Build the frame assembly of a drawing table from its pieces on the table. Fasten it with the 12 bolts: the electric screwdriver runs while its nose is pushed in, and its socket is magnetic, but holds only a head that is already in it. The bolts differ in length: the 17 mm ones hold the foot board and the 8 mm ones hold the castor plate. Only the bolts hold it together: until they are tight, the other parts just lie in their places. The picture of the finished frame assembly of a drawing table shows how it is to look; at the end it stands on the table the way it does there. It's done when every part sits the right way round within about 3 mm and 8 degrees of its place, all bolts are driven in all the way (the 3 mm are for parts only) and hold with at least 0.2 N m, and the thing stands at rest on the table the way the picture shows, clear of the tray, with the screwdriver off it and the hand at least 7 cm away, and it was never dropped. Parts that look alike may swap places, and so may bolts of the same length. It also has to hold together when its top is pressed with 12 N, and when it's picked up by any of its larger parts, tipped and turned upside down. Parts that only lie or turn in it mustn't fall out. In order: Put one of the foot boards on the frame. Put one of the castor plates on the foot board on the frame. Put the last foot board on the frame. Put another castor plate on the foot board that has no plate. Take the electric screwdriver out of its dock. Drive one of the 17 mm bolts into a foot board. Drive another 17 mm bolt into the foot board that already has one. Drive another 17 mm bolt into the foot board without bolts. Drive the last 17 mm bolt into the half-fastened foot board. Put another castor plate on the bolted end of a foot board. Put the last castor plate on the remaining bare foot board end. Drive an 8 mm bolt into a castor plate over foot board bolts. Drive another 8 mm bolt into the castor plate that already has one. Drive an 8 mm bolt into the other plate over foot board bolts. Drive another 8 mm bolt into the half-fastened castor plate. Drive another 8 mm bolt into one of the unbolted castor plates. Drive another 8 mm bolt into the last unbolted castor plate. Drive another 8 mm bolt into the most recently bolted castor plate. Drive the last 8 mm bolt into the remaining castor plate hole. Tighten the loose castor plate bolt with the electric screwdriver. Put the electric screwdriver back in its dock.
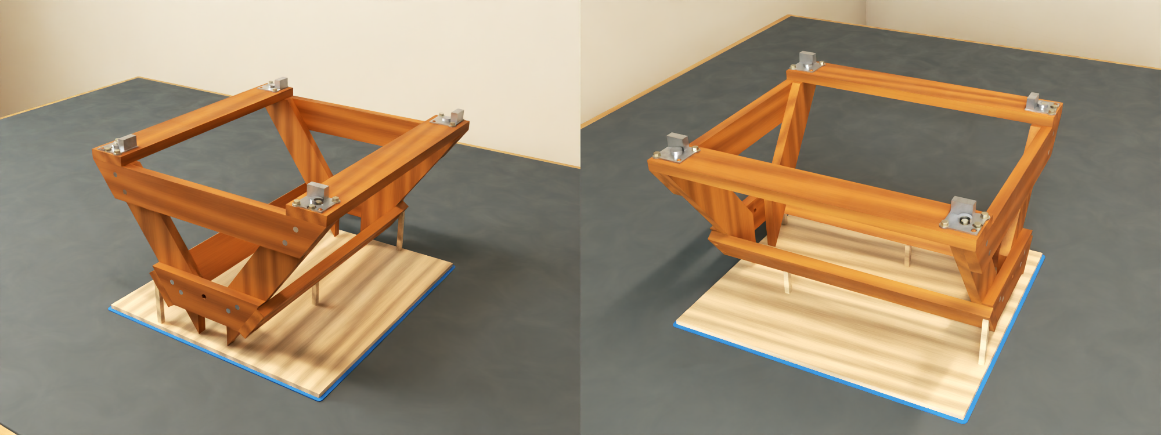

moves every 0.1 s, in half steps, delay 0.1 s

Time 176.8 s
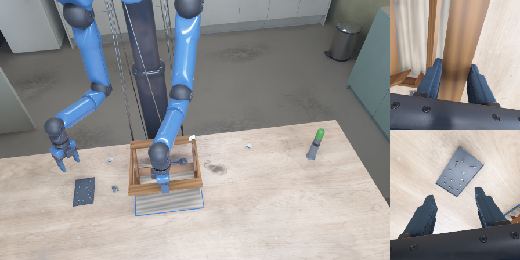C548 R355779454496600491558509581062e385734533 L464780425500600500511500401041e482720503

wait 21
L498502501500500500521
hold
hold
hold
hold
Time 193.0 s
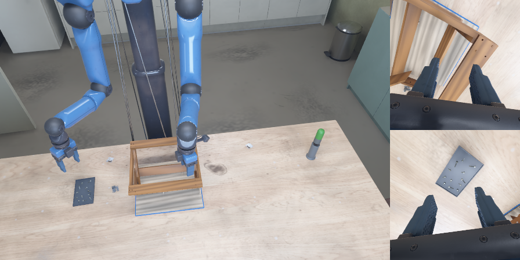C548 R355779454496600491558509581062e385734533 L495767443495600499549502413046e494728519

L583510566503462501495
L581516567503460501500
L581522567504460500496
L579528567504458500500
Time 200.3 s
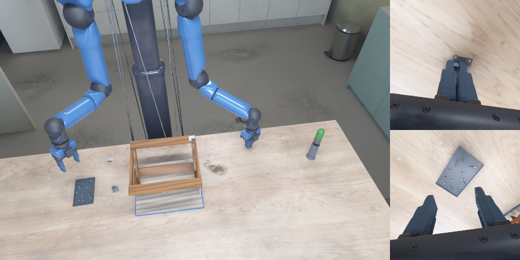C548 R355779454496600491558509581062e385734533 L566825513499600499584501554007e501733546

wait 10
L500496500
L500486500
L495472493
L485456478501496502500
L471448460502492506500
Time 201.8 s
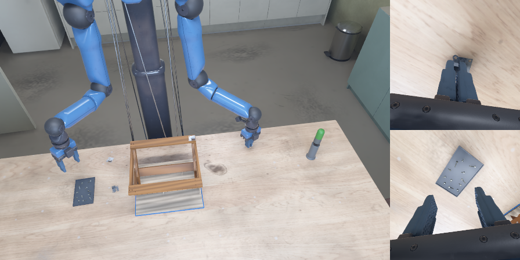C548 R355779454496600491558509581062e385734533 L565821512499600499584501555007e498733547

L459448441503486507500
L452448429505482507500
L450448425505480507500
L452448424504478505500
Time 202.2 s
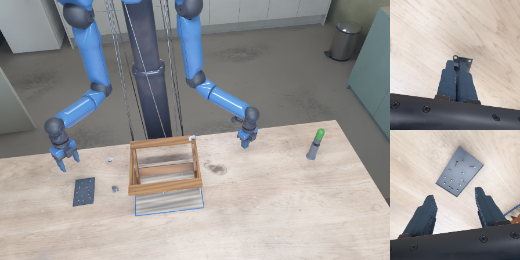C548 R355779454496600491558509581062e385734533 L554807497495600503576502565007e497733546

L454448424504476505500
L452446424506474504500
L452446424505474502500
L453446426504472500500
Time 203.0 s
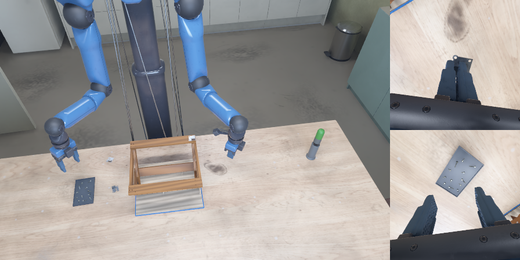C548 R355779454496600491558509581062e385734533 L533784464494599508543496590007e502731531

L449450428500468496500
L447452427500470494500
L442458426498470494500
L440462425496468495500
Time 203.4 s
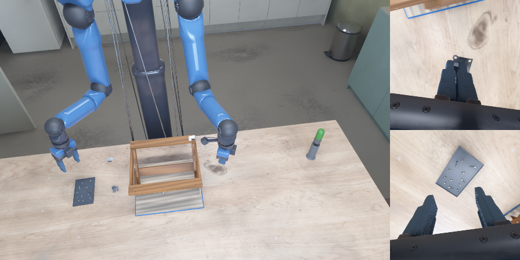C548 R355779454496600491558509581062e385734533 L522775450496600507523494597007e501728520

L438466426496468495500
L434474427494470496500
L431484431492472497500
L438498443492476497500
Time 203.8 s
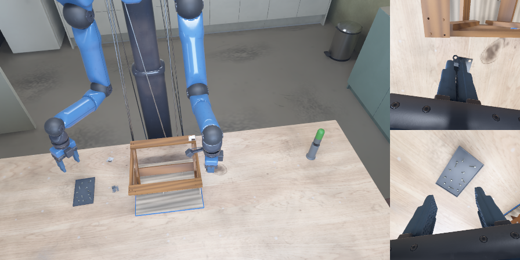C548 R355779454496600491558509581062e385734533 L506768432499600502497498600007e498724509

L457518463495484498500
L477532481497492499500
L493530492
L502522499
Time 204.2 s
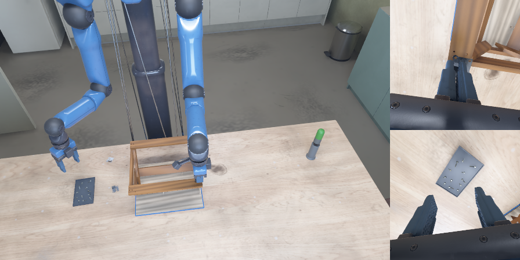C548 R355779454496600491558509581062e385734533 L499773427501600500489500599007e495722506

L503512501
hold
hold
hold
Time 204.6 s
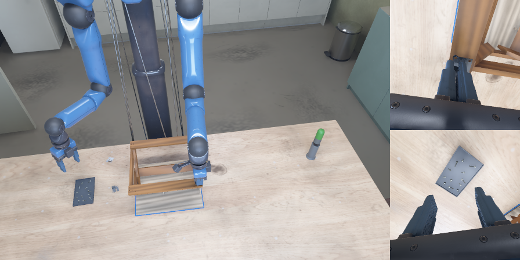C548 R355779454496600491558509581062e385734533 L500775426501600500489500599007e495723506

hold
hold
hold
hold
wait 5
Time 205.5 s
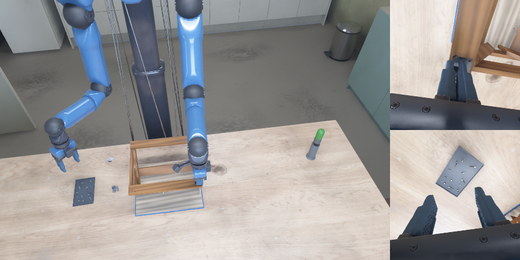C548 R355779454496600491558509581062e385734533 L500775426501600500489500599007e495723506

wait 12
L500500500
L500502500
L500504500
hold
L498502501
L500502500
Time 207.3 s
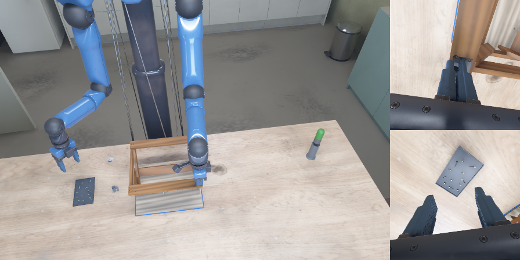C548 R355779454496600491558509581062e385734533 L500776426501600500489500599007e495723506

L500504500
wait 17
L500500500500500500515
L500500500500500500513
hold
hold
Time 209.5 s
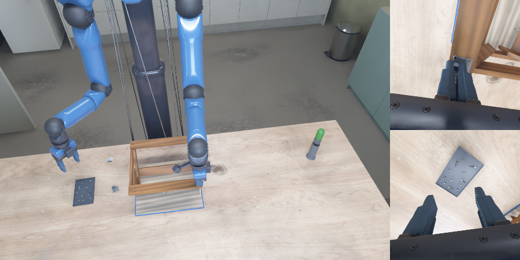C548 R355779454496600491558509581062e385734533 L500777426501600500489500599007e495723506

hold
hold
hold
L501492502
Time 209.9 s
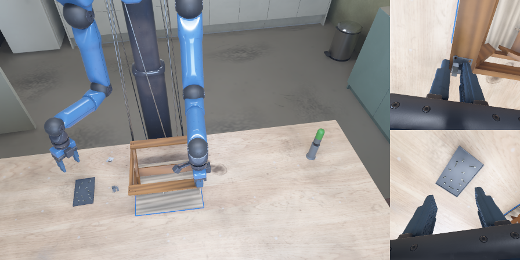C548 R355779454496600491558509581062e385734533 L500777426501600500489500599020e495723506

L501480502
L498464501
L498454501
L500462500
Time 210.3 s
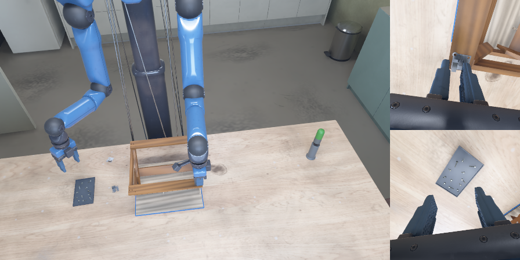C548 R355779454496600491558509581062e385734533 L500771427501600500489500599020e495722506

L500474500
hold
L500496500
hold
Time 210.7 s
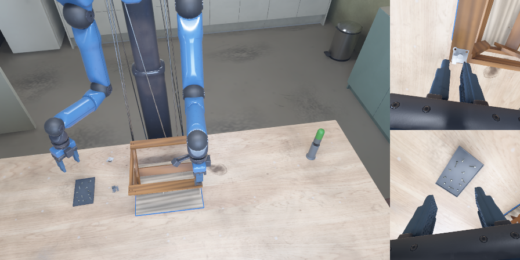C548 R355779454496600491558509581062e385734533 L500766427501600500489500599020e495722505

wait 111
L501500502500500500504
L510500504
L523502510499502498500
L547504520
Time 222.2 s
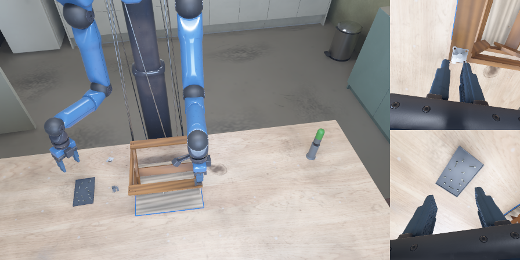C548 R355779454496600491558509581062e385734533 L502767428501600500489500599024e496723506

L568506531500504496504
L586508541500506494500
L594508546500506494505
L597508547500506494500
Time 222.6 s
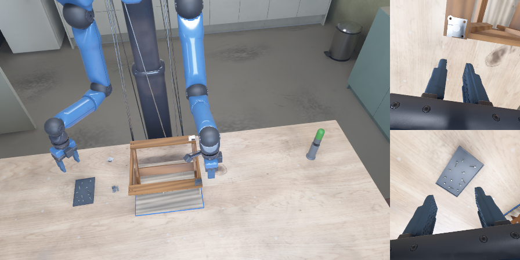C548 R355779454496600491558509581062e385734533 L520768436505600499493501600033e501725513

L595506548499508492504
L593508553499508492500
L593508553498506490505
L593508553498506490500
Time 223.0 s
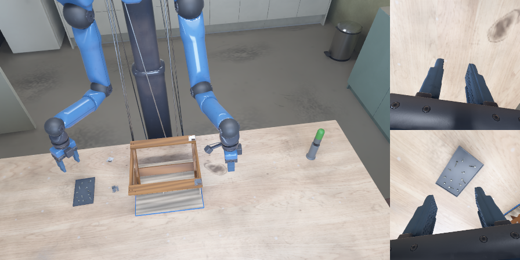C548 R355779454496600491558509581062e385734533 L538770445509600498498502600042e505728520

L593508553498508490504
L595506552497508488500
L593506553497508486505
L593506553497510486500
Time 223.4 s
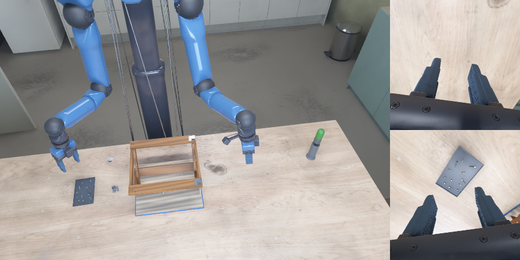C548 R355779454496600491558509581062e385734533 L562772458518598494505505600051e508730527

L595506552498510486504
L595506552498510486500
L595506552498510484505
L595506554497512482500
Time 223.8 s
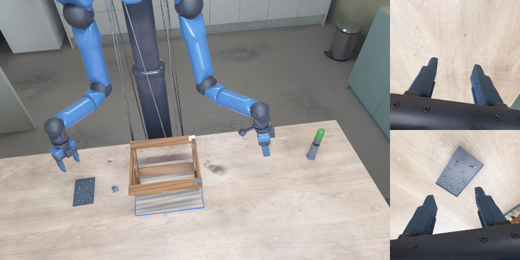C548 R355779454496600491558509581062e385734533 L580773468526596491513506599060e511730531

L593504555497512482505
L593502553497512482500
L593502553496512480500
L593500553498514479500
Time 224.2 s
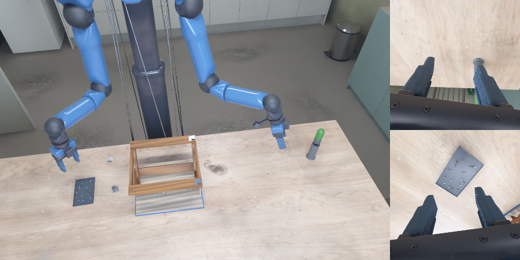C548 R355779454496600491558509581062e385734533 L604774482539591485524506597065e515730535

L591500554497514477500
L593498553497512477500
L593496553497512477504
L592502547497510476500
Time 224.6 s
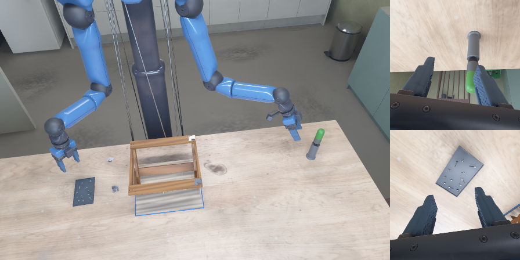C548 R355779454496600491558509581062e385734533 L622774492550584479534503594065e521729538

L586514536497508477500
L571528515
L552544494499502496497
L535540486
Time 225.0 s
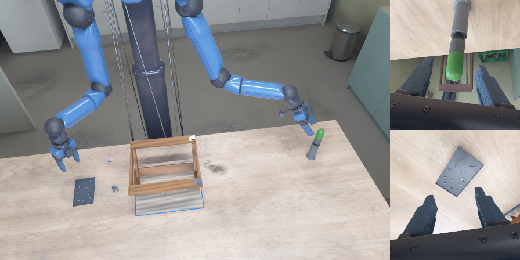C548 R355779454496600491558509581062e385734533 L640780498558577475539500592069e530725537

L521528487
L508512493
hold
hold
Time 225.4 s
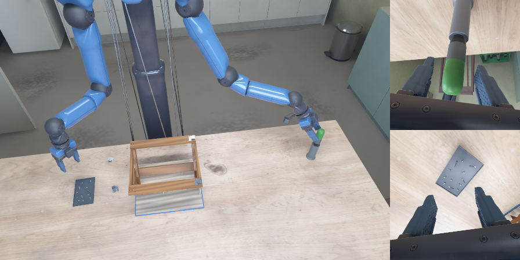C548 R356779454496600491558509581062e385734533 L643784497559577475539501592066e534723536

hold
hold
hold
hold
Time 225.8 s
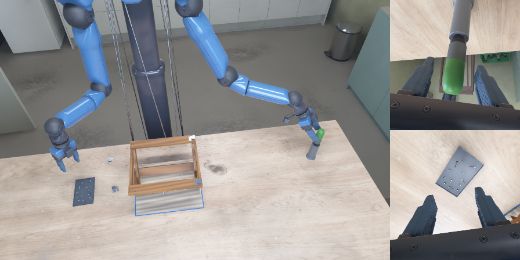C548 R355779454496600491558509581062e385734533 L643784497559577475539501592066e534723536

L500500500
hold
hold
hold
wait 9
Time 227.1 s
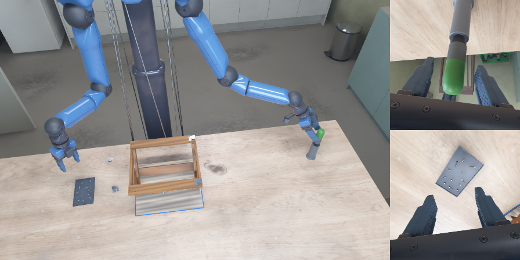C548 R355779454496600491558509581062e385734533 L643784497559577475539501592066e534723536

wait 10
L502502499
L507510497
L515518494
L520526492501500497500
L523528493
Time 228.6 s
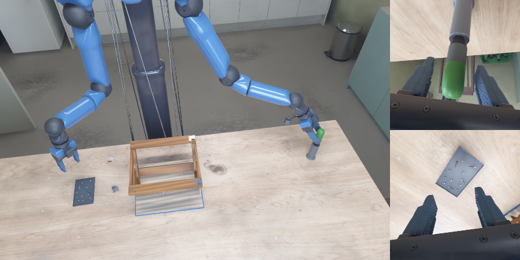C548 R355779454496600491558509581062e385734533 L646787496559577475539500592066e539720534

L519524494500500500500
L512514497
L504504499
hold
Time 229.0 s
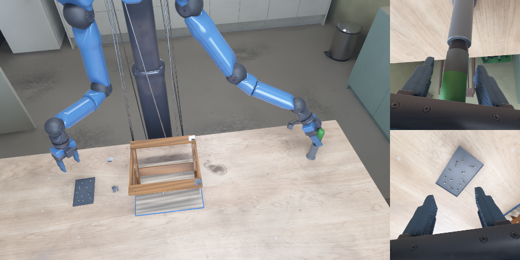C548 R356779454496600491558509581062e385734533 L649792494559577475539500592066e544716533

hold
L500500500500500500460
L500500500500500500460
L500500500500500500460
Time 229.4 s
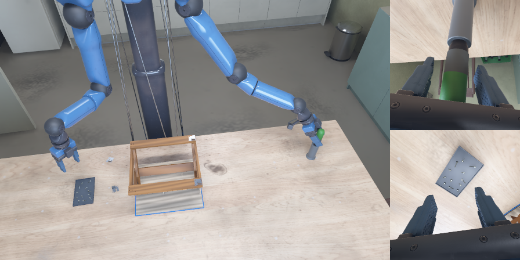C548 R355779454496600491558509581062e385734533 L649792494559576475539500592066e544716532

hold
L500500500500500500460
L500498500500500500460
L500498500500500500490
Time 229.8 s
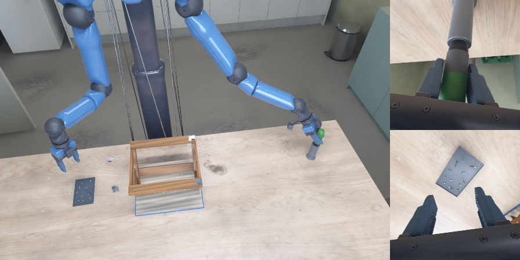C548 R355779454496600491558509581062e385734533 L649792494559577475539500592039e544716532

L500498500500500500490
L500498500500500500490
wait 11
L500496500
L500484500
L500470500
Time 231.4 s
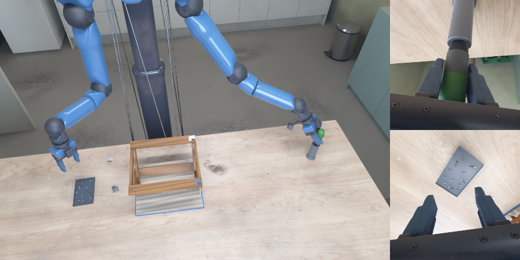C548 R356779454496600491558509581062e385734533 L649791494559577475539500592039e543717533

L499454503
L497438503
L498420501
L500410500
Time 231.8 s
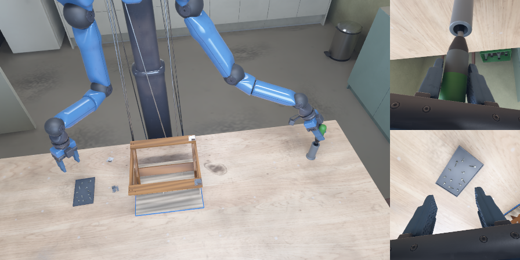C548 R356779454496600491558509581062e385734533 L649780495559577475539500592039e539720534

L500412500
L501424502
L501448502
L500468500
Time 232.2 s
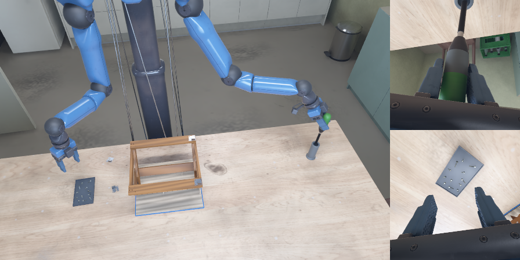C548 R355779454496600491558509581062e385734533 L649763495559577475539500592039e538720534

hold
L500494500
hold
hold
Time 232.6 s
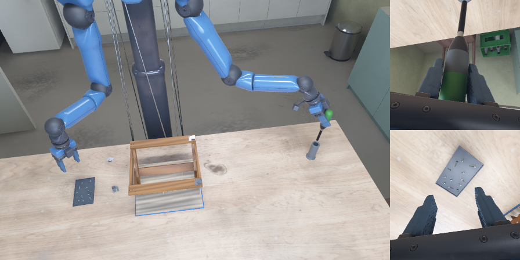C548 R355779454496600491558509581062e385734533 L649761495559577475539500592039e538720534

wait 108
R498500501500500500496
R501504502500506500500
R501512502497516499486
R501526504496534500500
R502538506493552499489
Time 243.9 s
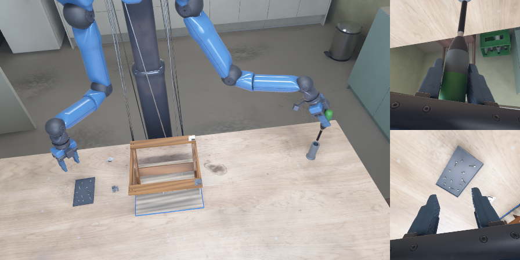C548 R356781454496599490565510575048e386734535 L649761495559577475539500592039e538720534

R506546509490564497500
R506550509490570497489
R506552509490570497500
R506552509490570497489
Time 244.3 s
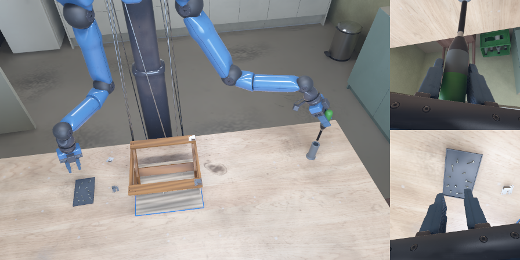C548 R357792456491599487593513534026e388733540 L649761495559577475539500592039e538720534

R504550509490570497500
R504550509490570496494
R504548509488570496500
R505546507486570497500
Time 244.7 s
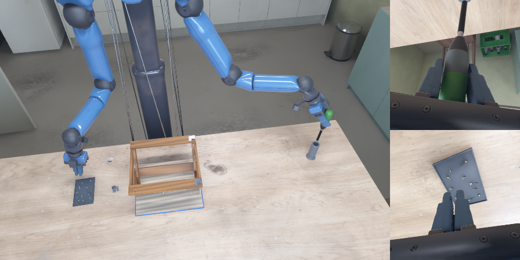C548 R358804458485598486596511474006e388733542 L649761495559577475539500592039e538720534

R503544507485570495500
R504544509484568493500
R503546507487558494500
R502550506490544496500
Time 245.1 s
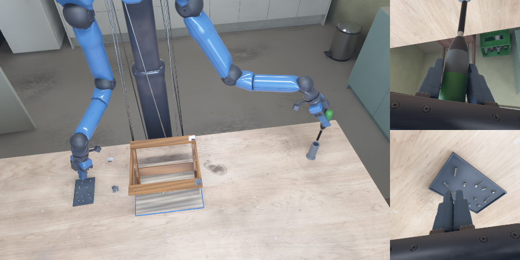C548 R359815459480597484572503430006e388733543 L649761495559577475539500592039e538720534

R500544504494526496500
R499532503
R500518500
hold
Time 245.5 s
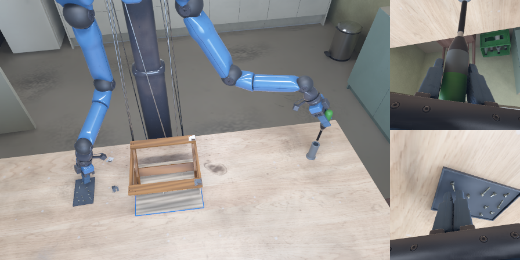C548 R359822460480597484563500423006e387733541 L649761495559577475539500592039e538720534

hold
hold
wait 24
R498502501
R497504499
